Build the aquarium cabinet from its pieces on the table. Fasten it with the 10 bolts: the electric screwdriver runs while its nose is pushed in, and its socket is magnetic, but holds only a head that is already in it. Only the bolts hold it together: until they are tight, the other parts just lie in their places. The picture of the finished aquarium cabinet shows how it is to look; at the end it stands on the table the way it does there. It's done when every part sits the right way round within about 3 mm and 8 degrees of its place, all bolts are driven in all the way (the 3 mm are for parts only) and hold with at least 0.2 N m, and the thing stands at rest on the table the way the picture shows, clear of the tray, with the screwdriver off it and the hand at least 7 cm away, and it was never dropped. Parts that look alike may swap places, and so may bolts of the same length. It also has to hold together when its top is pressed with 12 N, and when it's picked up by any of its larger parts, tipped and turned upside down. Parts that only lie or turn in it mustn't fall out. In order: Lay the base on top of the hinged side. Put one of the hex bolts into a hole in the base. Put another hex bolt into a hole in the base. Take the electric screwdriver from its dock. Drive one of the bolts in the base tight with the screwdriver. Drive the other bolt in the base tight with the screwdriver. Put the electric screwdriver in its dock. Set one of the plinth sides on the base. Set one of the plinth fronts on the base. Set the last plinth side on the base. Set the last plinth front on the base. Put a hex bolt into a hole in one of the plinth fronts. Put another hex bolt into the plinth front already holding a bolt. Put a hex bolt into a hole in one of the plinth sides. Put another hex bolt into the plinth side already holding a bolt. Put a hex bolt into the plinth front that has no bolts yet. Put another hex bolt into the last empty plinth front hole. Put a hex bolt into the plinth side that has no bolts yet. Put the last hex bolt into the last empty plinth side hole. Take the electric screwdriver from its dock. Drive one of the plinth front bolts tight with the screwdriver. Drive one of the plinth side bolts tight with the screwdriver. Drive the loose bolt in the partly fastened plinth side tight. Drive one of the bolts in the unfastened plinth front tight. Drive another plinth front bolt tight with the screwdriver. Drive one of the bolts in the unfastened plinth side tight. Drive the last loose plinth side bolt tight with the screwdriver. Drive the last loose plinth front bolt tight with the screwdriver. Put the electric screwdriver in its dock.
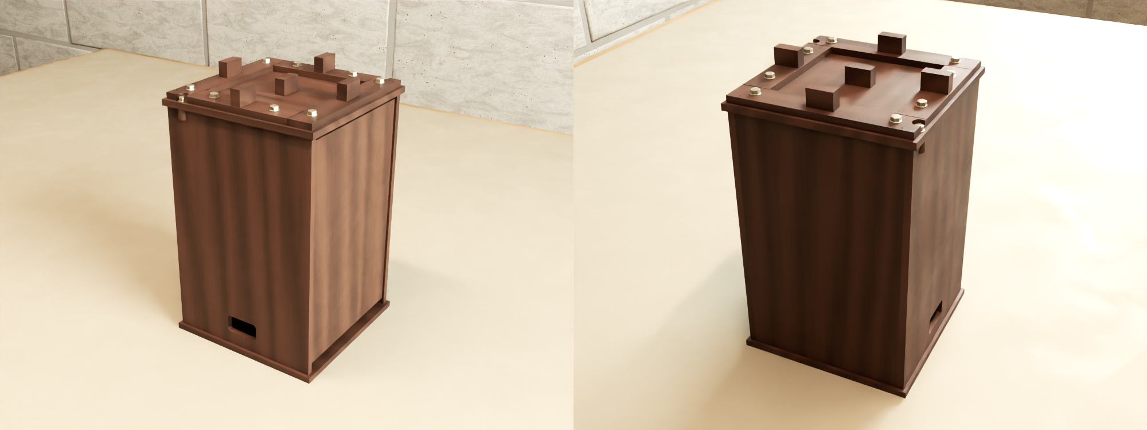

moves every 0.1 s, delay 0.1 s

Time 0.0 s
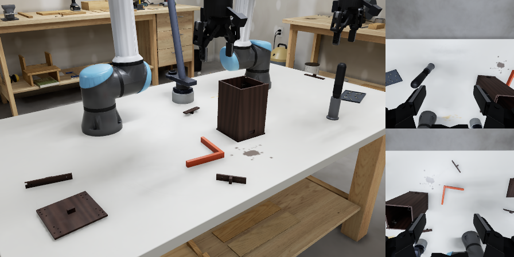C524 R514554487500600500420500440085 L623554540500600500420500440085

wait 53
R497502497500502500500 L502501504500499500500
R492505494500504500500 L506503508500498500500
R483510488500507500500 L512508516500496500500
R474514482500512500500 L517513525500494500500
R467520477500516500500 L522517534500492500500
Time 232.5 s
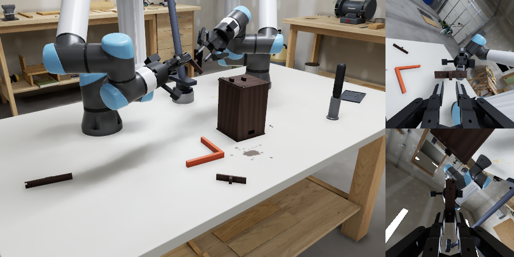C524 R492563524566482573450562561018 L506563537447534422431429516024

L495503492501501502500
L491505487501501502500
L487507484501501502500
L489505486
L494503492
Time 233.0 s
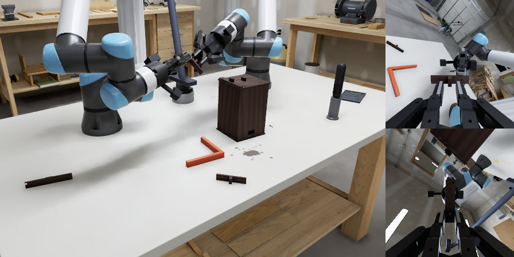C524 R492563524566482573450562561018 L502565531445534424434427516024

L498500497
hold
hold
L501500500500500500476
hold
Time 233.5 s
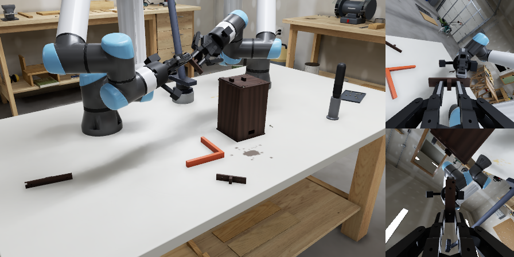C524 R492563524566482573450562561018 L501565530445533424434427516024

L500500500
hold
hold
hold
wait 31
R500500500500500500516
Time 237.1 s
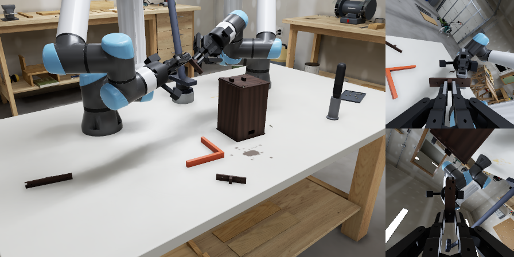C524 R492563524566482573450562561018 L501565530445533423433427516006

hold
hold
hold
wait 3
R499501498
R496502495
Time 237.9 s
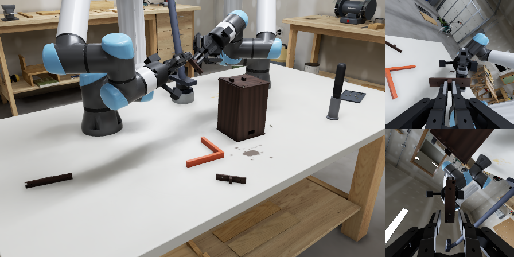C524 R492563524566482573450562561034 L501565530445533424434427516006

R491503489 L501499502
R488505483498498500500 L503498504
R491511476492494500500 L509497508504499498500
R497517471485488500500 L514497511509497497500
R507523467476481500500 L519498513515495495500
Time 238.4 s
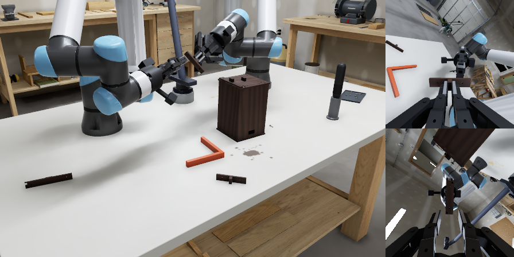C524 R488566517564486576448565556034 L503565532446535424433427514006

R517528464468476500510 L523500514521493492500
R523531462463473501500 L526501515526492489500
R524532461462473501500 L528501516528492487500
R524531461461474501500 L529501519530493485500
R523530460459475500500 L532502521532493484500
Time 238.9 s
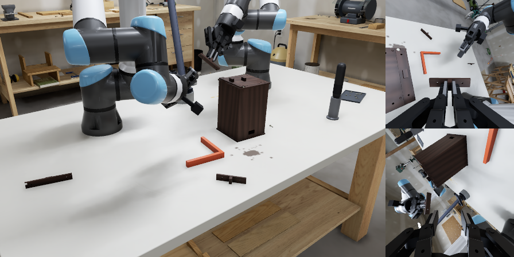C524 R495581497525536590437577487044 L515565539462569438423439480006

R524529458457477499500 L533507522534495482500
R526528455457479498500 L532513521535497481500
R526527455457482497500 L527519518530498484500
R525528457457484495500 L521523514524499487500
R521526465463487495500 L512522507516500491500
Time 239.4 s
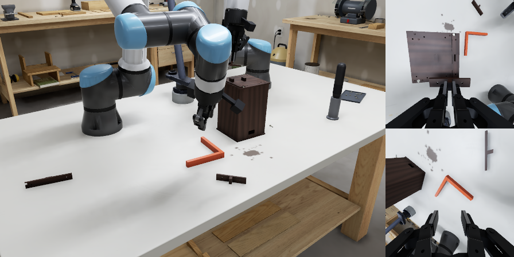C524 R508597474496589545458539418044 L532570550492599486414485451006

R518524472469490495500 L505519502509500495500
R512518482479494496500 L501513500
R505511490489497497500 L500508500
R502506496
L500502500
